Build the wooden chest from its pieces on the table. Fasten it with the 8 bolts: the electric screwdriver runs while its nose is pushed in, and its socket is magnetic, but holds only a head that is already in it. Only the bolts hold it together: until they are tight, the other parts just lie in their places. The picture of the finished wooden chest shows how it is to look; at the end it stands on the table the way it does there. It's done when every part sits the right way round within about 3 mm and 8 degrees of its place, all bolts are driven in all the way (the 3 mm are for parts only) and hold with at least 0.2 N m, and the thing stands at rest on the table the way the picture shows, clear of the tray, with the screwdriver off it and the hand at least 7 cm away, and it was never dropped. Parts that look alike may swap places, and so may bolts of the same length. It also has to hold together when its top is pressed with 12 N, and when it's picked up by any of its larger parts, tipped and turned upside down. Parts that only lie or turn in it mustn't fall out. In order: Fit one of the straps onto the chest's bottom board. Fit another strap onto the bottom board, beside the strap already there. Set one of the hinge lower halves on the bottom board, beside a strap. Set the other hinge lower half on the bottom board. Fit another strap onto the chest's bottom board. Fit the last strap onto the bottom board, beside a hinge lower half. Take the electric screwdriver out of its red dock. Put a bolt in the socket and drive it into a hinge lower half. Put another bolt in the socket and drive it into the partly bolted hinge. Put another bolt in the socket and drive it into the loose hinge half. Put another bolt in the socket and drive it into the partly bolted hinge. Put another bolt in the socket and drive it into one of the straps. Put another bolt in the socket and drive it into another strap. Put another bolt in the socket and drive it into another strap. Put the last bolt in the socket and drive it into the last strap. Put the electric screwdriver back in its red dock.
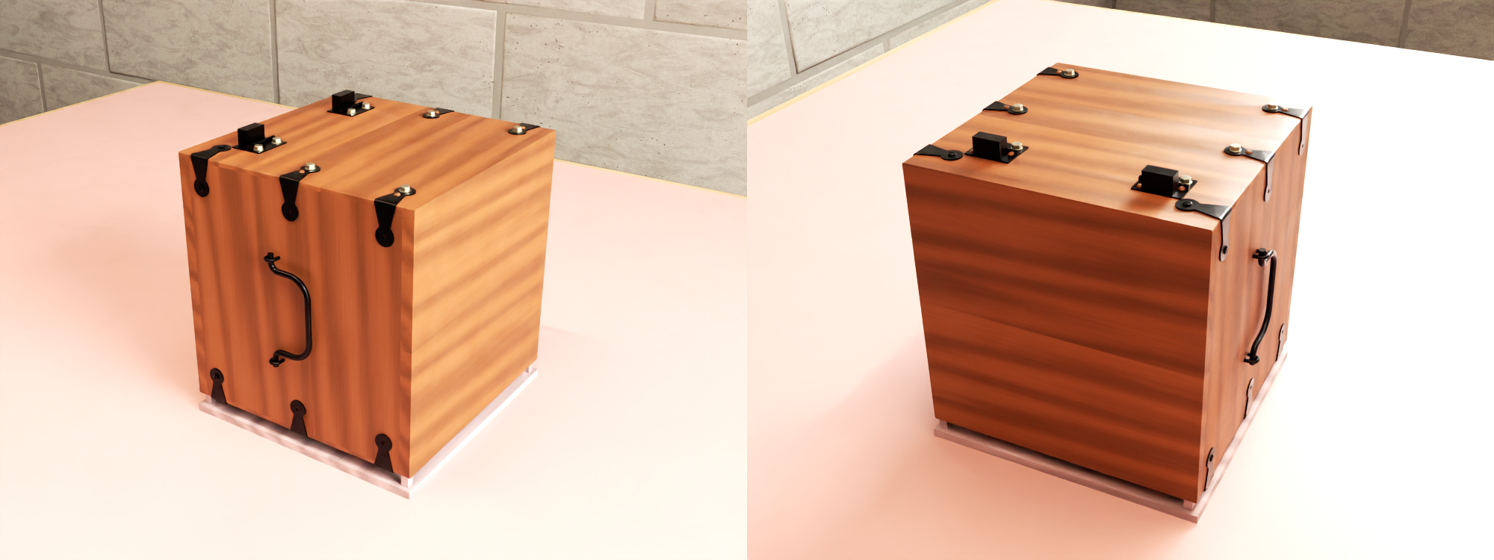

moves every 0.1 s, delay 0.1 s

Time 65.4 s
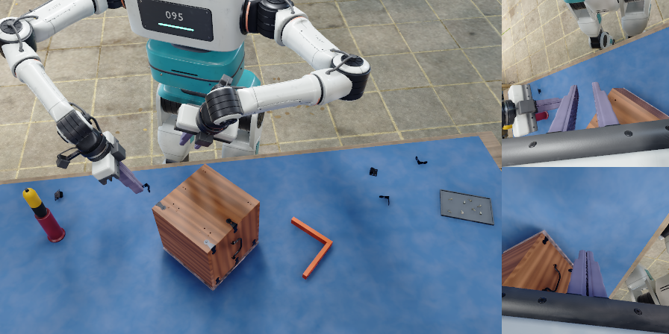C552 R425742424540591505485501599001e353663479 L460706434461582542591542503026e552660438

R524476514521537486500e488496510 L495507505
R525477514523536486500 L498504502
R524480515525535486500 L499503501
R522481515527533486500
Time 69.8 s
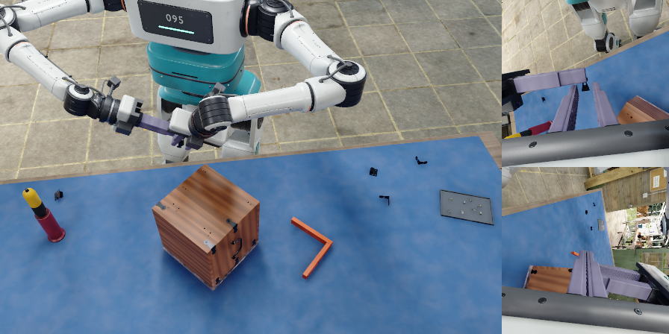C552 R455712445590544498541414468001e340663491 L454714440459581543589545501026e551663437

L500500500500500500494
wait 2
L500500500500500500494
hold
L500500500500500500495
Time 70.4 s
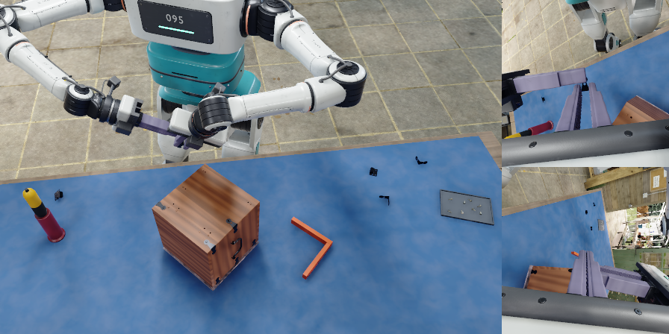C552 R455712445590544498541414468001e340663491 L454714440459581543589545501014e551663437

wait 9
R500500501500500500514
R500500501500500500511
hold
hold
hold
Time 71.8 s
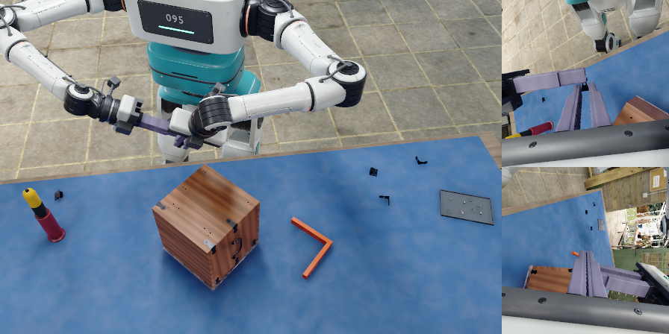C552 R455712445590544498541414468001e340663491 L454714440459581543589545501014e551663437

hold
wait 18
R497499500
R493497500
R487493500
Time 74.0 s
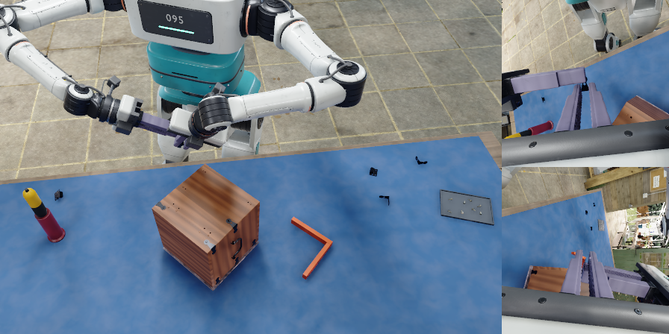C552 R455712445590544498541415468011e340663492 L454714440459581543589545501014e551663437

R480492500498499501500
R468494500493496504500
R459498500487492508540 L501498500
R454505499480488512540 L502495499
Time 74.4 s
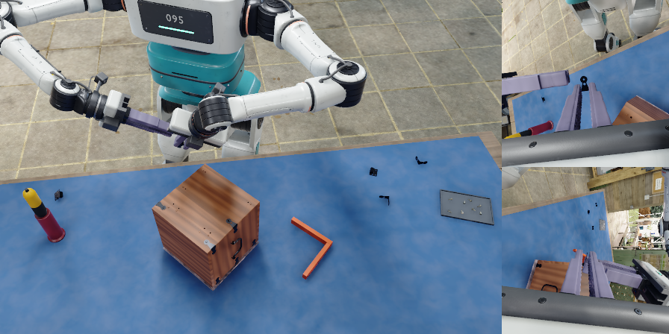C552 R445709445589546498544414473011e336661498 L454714440459581543589545501014e551663437

R453513498475483515540e492490515 L506491494500497497500
R452518498474480517540 L517487484499492492500
R452521499474477518540 L526485475498488488500
R452522498475475518540 L531487472498485486500
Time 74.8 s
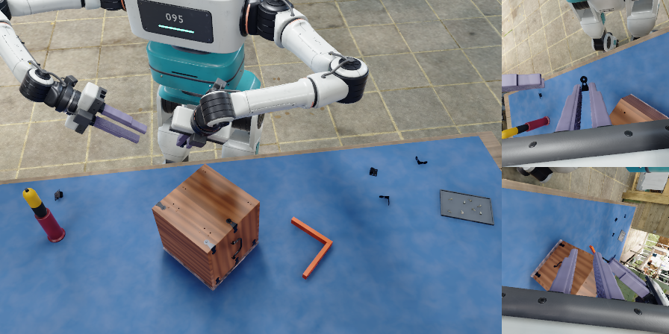C552 R425713444578563498562423515041e332657505 L458710437461583540591540506014e552660438

R451523496476473518531 L533490471498483485500
R451524496478471519500e500496502 L535494471497483485500
R452525497480469519500 L535496470496483486500
R454526497482467519500 L535498470495482487500e506488506
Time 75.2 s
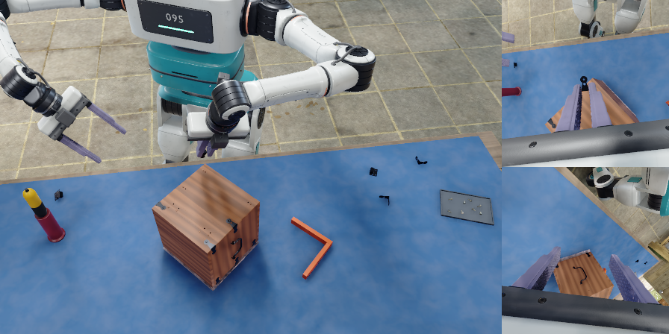C552 R403723443558581499562456565090e330656508 L472706424472592528594520528014e555654441

R454528498485467519500 L535499469494482487500
R455528498487466519500 L535500469494481487500
R455528498489466519500 L535503469493481488500
R457530497492466518500 L535508469492481489500
